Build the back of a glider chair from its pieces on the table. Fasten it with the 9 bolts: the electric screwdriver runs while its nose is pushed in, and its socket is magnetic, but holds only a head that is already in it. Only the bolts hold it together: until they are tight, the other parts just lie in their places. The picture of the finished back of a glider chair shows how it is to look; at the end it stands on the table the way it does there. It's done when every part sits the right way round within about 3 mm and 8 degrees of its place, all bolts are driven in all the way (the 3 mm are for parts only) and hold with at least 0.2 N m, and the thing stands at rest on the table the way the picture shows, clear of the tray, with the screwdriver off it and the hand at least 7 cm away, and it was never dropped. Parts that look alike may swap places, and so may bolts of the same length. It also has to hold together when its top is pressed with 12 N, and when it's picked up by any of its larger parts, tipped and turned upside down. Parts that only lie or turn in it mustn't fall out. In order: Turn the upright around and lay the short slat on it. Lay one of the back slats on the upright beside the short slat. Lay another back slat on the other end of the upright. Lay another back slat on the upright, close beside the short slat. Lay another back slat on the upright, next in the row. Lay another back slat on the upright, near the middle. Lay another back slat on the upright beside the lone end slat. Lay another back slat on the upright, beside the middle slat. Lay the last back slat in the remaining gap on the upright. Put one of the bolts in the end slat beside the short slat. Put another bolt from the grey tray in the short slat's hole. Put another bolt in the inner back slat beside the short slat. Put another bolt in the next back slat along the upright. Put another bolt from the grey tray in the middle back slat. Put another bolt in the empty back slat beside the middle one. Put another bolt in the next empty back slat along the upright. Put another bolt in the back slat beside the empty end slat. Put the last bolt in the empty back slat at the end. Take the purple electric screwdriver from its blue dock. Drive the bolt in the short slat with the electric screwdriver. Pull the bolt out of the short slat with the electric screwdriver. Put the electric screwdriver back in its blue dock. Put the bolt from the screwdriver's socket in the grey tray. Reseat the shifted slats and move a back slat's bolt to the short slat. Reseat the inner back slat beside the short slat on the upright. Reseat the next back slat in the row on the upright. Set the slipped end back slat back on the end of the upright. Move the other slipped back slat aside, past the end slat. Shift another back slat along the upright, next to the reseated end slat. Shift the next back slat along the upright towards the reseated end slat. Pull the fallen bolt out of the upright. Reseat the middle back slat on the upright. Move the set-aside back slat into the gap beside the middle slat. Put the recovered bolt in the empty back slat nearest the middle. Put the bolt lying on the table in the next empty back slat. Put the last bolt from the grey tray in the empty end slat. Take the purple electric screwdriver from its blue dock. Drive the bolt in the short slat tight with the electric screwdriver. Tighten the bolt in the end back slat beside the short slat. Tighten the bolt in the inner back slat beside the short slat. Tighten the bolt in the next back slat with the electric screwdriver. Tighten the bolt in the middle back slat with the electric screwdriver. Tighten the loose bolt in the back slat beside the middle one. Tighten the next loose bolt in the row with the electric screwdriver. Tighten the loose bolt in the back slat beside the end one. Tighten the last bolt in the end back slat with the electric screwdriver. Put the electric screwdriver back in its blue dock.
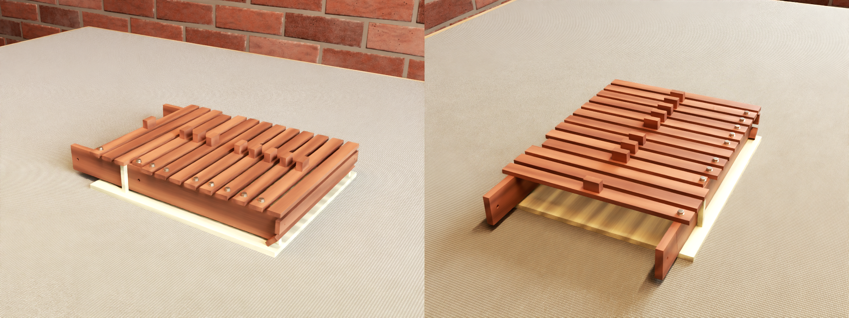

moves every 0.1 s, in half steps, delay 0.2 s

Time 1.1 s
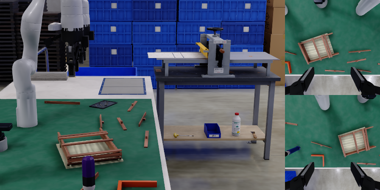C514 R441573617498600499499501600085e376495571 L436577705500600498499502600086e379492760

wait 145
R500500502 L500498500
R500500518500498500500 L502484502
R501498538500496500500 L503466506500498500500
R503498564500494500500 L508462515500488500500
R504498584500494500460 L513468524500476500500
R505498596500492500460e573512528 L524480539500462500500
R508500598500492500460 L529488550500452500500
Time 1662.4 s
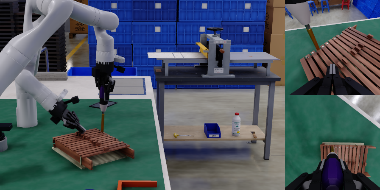C514 R459613696496600509558509419034e425516624 L435647686572569502494510401000e395517704

hold
hold
hold
hold
hold
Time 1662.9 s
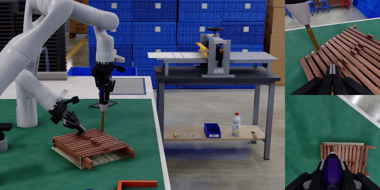C514 R459613696496600509558509419034e425516624 L435647686572569502494510401000e395517704

hold
hold
hold
hold
hold
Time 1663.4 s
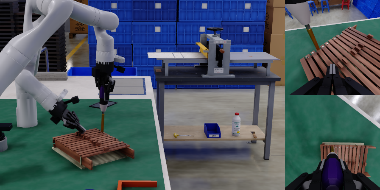C514 R459613696496600509558509419034e425516624 L435647686572569502494510401000e395517704

hold
hold
hold
hold
hold
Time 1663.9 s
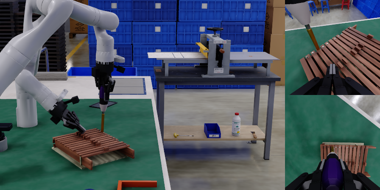C514 R459613696496600509558509419034e425516624 L435647686572569502494510401000e395517704

hold
hold
hold
hold
hold
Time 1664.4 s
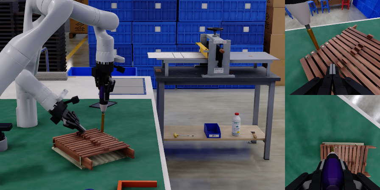C514 R459613696496600509558509419034e425516624 L435647686572569502494510401000e395517704

hold
hold
hold
hold
hold
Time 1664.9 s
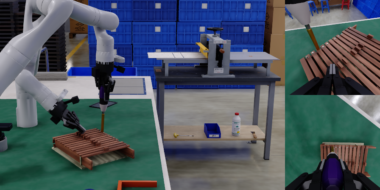C514 R459613696496600509558509419034e425516624 L435647686572569502494510401000e395517704

hold
hold
hold
hold
hold
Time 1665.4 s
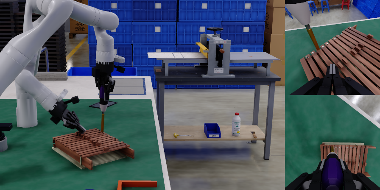C514 R459613696496600509558509419034e425516624 L435647686572569502494510401000e395517704

hold
hold
hold
hold
hold
